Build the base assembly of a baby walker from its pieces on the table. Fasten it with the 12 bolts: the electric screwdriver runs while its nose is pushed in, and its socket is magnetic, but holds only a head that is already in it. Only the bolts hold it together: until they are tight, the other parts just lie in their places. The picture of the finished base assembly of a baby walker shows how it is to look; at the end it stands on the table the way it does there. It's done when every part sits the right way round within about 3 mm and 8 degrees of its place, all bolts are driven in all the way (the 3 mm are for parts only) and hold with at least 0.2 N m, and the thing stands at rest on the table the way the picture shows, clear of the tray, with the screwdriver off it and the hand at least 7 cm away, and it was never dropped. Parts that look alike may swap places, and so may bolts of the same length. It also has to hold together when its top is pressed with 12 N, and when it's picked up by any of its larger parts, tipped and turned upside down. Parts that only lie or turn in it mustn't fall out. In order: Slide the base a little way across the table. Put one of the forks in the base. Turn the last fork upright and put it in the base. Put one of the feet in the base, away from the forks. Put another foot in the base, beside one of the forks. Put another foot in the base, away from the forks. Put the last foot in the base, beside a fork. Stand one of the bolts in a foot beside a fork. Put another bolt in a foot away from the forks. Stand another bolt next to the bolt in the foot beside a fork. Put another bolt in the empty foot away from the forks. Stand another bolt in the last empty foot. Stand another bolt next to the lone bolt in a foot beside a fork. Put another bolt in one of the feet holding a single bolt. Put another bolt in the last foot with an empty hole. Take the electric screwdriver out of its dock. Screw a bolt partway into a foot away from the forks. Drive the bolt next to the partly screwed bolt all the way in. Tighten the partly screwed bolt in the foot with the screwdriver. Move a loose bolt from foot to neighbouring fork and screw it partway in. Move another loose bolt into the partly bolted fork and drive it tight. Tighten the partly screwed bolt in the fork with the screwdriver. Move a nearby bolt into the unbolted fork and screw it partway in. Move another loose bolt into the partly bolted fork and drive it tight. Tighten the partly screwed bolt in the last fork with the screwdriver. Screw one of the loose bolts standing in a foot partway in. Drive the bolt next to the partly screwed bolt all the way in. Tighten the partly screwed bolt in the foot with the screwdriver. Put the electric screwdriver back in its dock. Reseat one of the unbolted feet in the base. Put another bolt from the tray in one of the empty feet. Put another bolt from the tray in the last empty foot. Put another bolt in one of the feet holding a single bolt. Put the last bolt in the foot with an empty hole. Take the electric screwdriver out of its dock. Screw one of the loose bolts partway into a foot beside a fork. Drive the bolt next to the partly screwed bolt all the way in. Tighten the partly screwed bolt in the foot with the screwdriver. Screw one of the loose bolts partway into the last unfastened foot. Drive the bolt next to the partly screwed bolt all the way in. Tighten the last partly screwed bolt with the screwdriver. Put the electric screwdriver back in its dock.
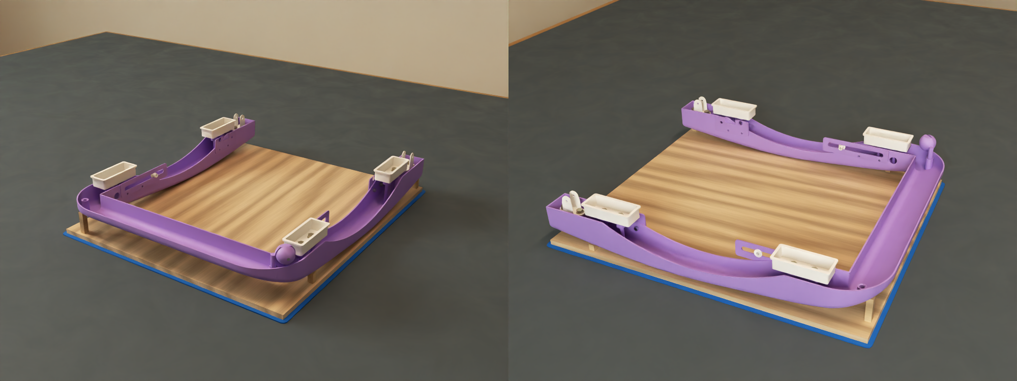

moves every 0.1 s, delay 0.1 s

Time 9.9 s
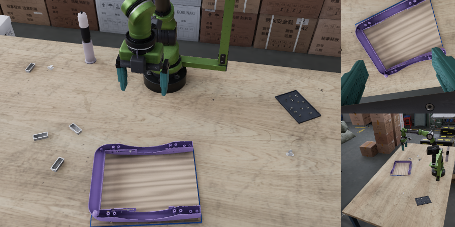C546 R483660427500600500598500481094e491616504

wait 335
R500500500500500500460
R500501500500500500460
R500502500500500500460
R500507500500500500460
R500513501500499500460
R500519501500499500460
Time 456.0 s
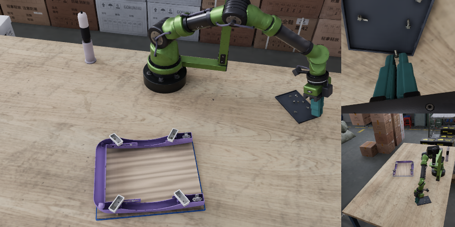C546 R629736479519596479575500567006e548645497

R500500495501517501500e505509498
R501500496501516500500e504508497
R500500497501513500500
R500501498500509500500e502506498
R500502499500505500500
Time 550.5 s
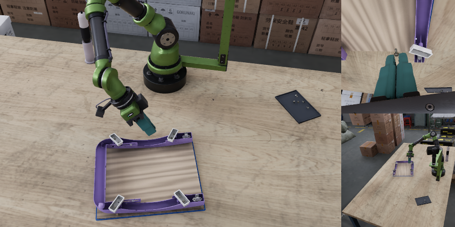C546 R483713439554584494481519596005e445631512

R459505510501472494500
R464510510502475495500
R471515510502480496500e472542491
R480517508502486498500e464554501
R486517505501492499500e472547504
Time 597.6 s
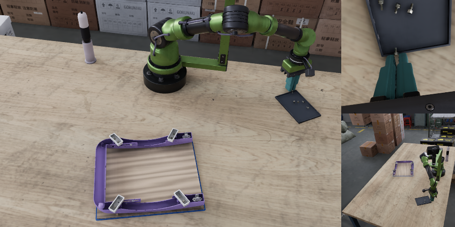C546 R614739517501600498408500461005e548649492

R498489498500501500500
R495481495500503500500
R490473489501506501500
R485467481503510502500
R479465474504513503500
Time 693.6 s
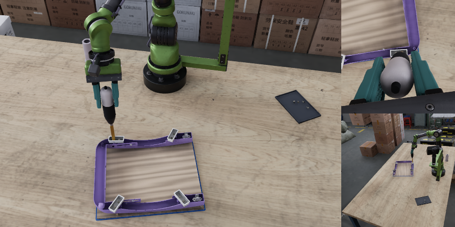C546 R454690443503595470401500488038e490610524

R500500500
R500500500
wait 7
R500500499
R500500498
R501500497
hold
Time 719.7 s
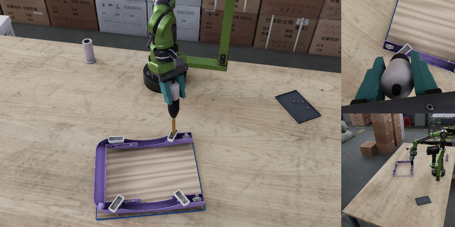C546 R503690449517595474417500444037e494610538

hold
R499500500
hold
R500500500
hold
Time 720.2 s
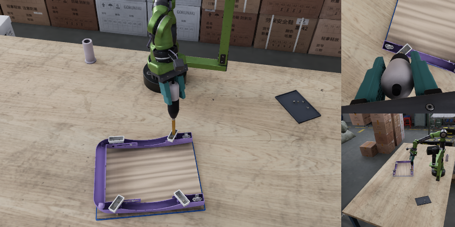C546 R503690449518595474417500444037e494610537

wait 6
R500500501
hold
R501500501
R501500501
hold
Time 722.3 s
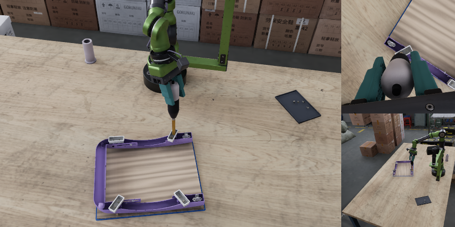C546 R503690450524595480436500423037e494610535

R501500501500485500500
R501500501501485500500
R500500501501486500500
R500501501500492500500
R500501500
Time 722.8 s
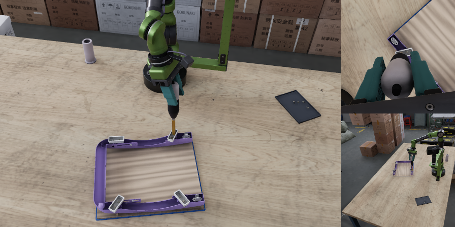C546 R504690450529595487459500409037e494610531

hold
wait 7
R500500500
R501500499500505500500
R501500499500511500500
R500500499500514500500
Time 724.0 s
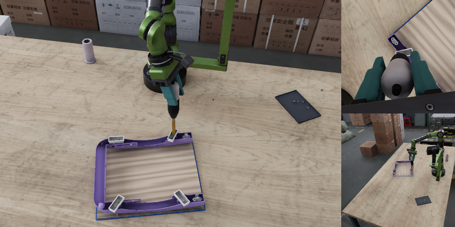C546 R504690450528595487457500410037e494610531

R497500500500515500500
R498500501500515500500
R500499500500515500500
R500498498500515500500
R498498497500515500500
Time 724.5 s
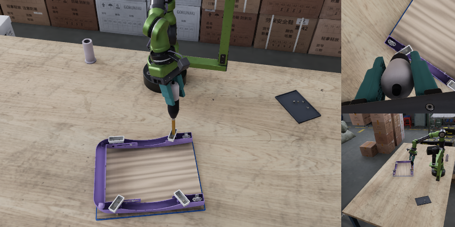C546 R504691450523595480434500425037e494610535

R498499498500514500500
R499499500500514500500
R499499500500515500500
R499499500500515500500
R499499500500515500500
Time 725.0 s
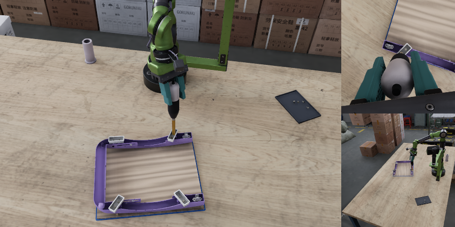C546 R503691449517595474416500446037e494610537

R499499500500515500500
R499498500500514500500
R499498500500514500500
R498499500500515500500
R498499500500515500500
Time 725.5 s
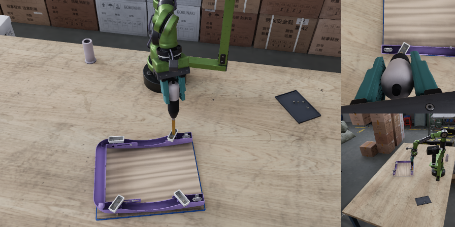C546 R502691449509595471404500471037e495610539

R499499500500515500500
R499499500500514500500
R500500500500508500500
R500500500500503500500
hold
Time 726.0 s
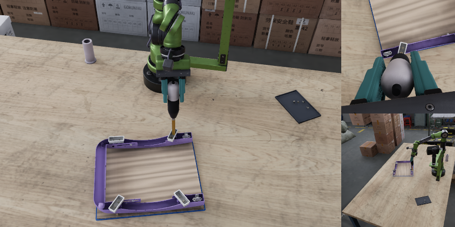C546 R502691449502595469400500495037e496610540

hold
hold
hold
Re505500501
hold
hold
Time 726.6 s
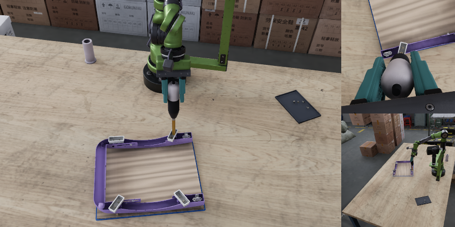C546 R502691449501595470400500496037e497610540

R500500500
hold
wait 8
R500498500
R500495500
R501489500
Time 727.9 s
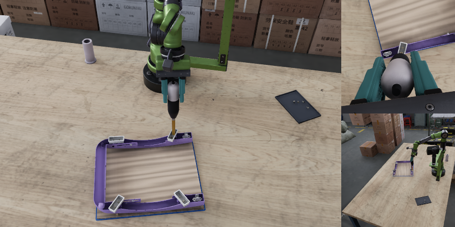C546 R502691449501595470400500496037e497610540

R501482500500499500500
R501482500499497500500
R502488500499495500500
R504493499500491500500
R506497499500487500500
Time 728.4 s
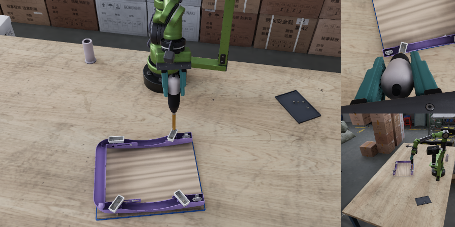C546 R502684449503595469400500492037e497610542

R507499500500485500500
R508499500500483500500
R508499500500483500500
R508499500500483500500
R507499500500483500500
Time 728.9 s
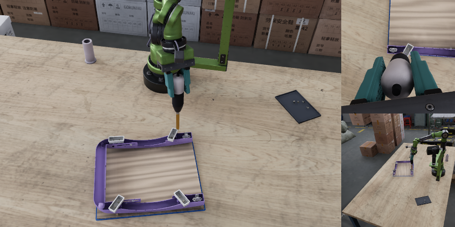C546 R506684449511595471407500464037e496610541

R507499501500483500500
R507499501500484500500
R506499501500486500500
R504501500500490500500
R503504500500494500500
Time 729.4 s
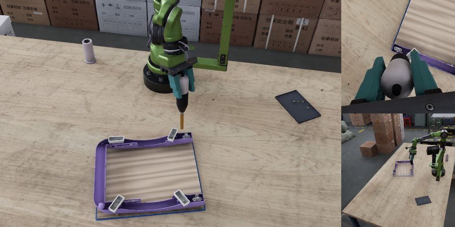C546 R510684449519595476422500438037e495610538

R501505500500497500500
R500505500
hold
R500500500
hold
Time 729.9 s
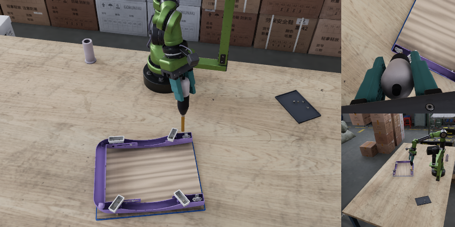C546 R511686449521595477426500433037e495610537

hold
hold
hold
hold
hold
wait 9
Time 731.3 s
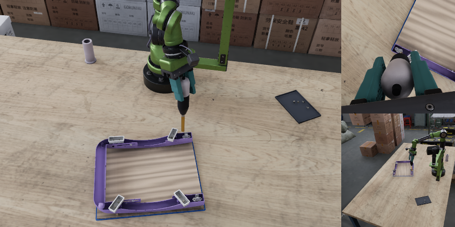C546 R511686449521595477426500433037e495610537

hold
hold
hold
hold
hold
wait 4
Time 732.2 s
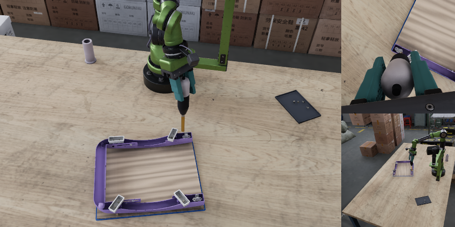C546 R511686449521595477426500433037e495610537

hold
hold
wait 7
R500500500
R501501499
R502503499
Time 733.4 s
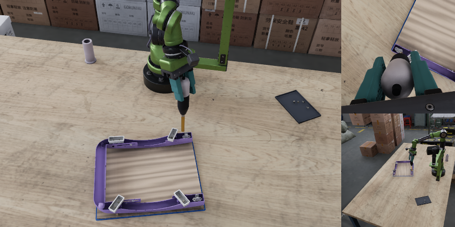C546 R511686449521595477426500433037e495610537

R502506499
R501508499
R501507499
R501504499
hold
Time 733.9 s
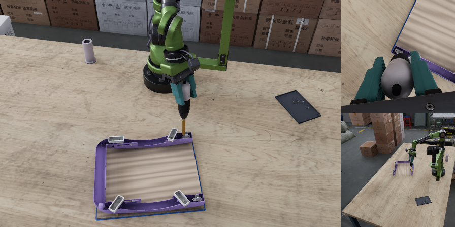C546 R511690448521595477426500433037e495610535

hold
hold
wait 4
R501499500501500501500
R501499499
hold
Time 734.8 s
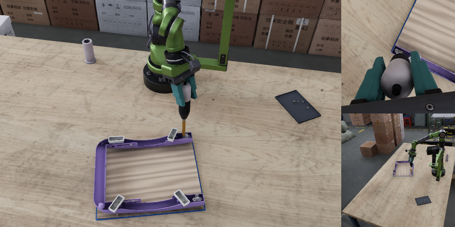C546 R512690448520596478426500433037e495610534

hold
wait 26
R500500500
hold
R500501501
R500501501
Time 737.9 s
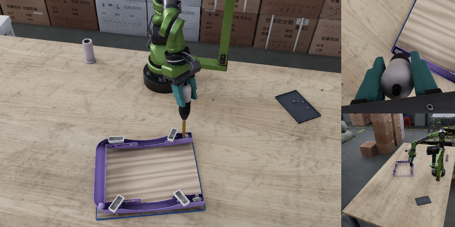C546 R512691448520595478426500433037e495610534

R500501500
hold
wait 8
R500500501
hold
hold
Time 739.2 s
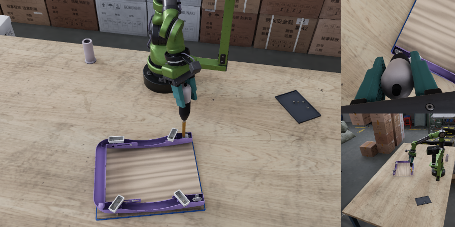C546 R512691448520595478426500433037e495610534

R500500500
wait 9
R500501500
R500501499
R500501498
R500500497
hold
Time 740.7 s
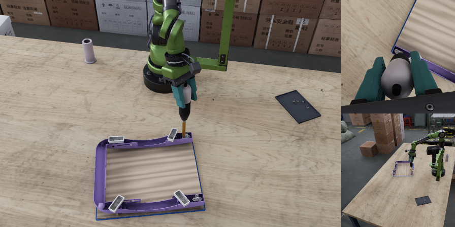C546 R512692448520596478426500433037e495610533

R500500498
R500500499
R500500500
R500500502
hold
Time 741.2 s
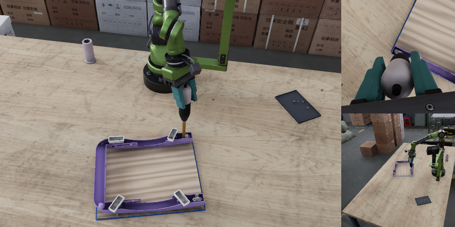C546 R512692447520596479426500433037e495610532

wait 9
R500502500
hold
R500503500
R500504501
R500504501
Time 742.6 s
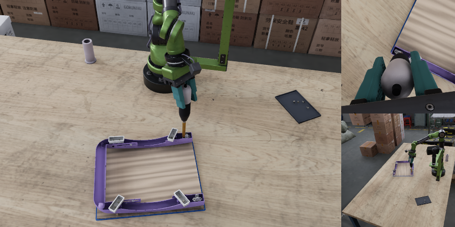C546 R512692448520595478426500433037e495610533

hold
R500503500
hold
hold
hold
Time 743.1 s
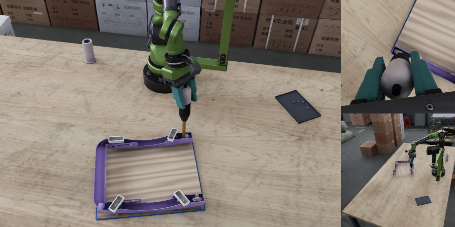C546 R512692448520595478426500433037e495610533

hold
hold
hold
hold
R500501500
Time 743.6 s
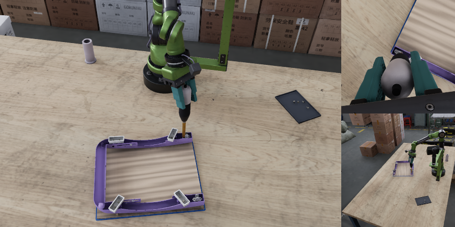C546 R512693448520595478426500433037e495610533

R500499500
hold
hold
hold
hold
hold
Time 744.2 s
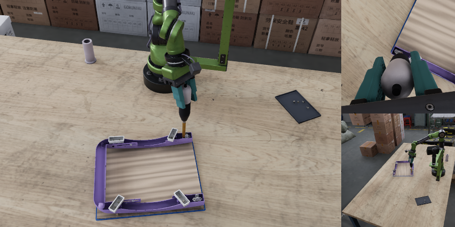C546 R512692448520595478426500433037e495610533

hold
hold
hold
hold
hold
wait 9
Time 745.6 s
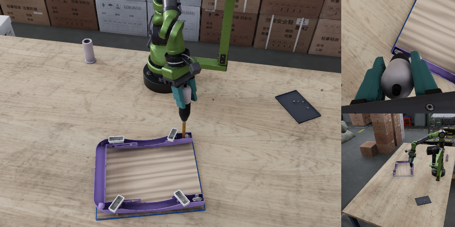C546 R512692448520595478426500433037e495610533

hold
hold
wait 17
R500500500
R500497500
R499493500
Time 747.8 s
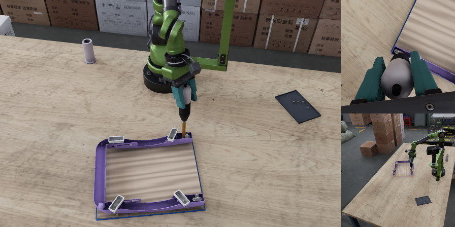C546 R512692448520595478426500433037e495610533

R497484500500501500500
R493478499500502500500
R485479497499505500500
R478485496499508499500
R478494496499507499500
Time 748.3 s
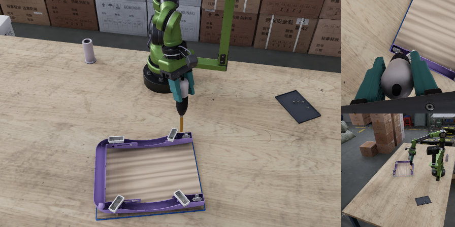C546 R508685447519595477423500436037e495610536

R483501497499506500500
R490505499
R496504500
R500502500
hold
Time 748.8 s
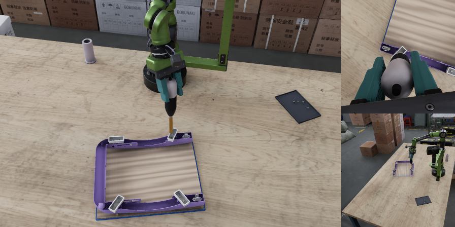C546 R501685446517595474418499443037e495610536

hold
R500499500
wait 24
R500501500
R500503499
R501506499500501499500
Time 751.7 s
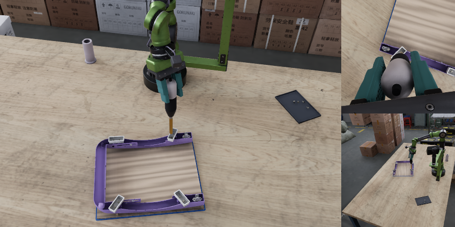C546 R501686446517595474418499443037e495610536

R501508499
R500507500
R500505500
R500502500
hold
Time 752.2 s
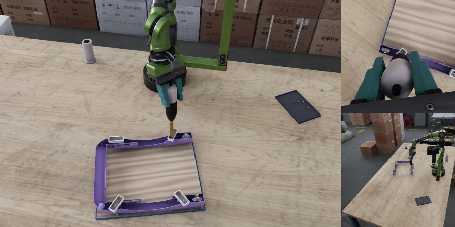C546 R501690446518595474417500444037e495610534

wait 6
R500500500
hold
R500500500
R500500500
hold
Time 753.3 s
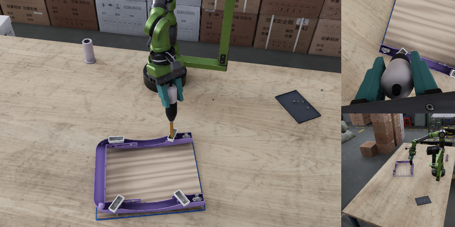C546 R501690446518595474417500444037e495610534

R500501500
hold
hold
hold
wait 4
R500500500500499500500
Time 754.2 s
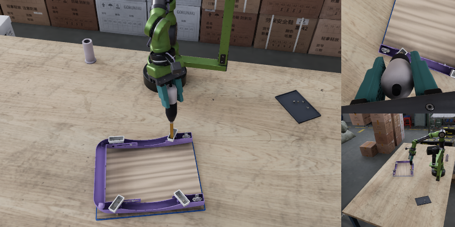C546 R501690446518595474417500444037e495610534

R500500500500494500500
R500500501500489500500
R501500501500486500500
R501500501500485500500
R501500500500485500500
